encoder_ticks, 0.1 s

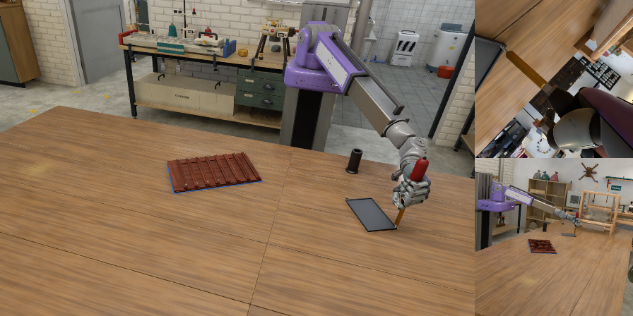R joints -32 73 223 -93 -40 8, 833 295 133, 70 -71 -9, 69 70 -19, 0, tips 36 64 102, 19 31 73, 5 29 74, -9 26 68, -20 28 66. Torso joints 655. Base. Camera 1623 38 663, -83 -20 -52, -27 96 5
1681,2878,223,986,1593,2140,0,36,64,102,19,31,73,5,29,74,-9,26,68,-20,28,66,655,0,0,2048

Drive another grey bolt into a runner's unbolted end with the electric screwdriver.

1681,2877,223,990,1594,2140,0,35,65,102,20,30,70,5,29,74,-9,26,67,-18,29,51,655,0,0,2048
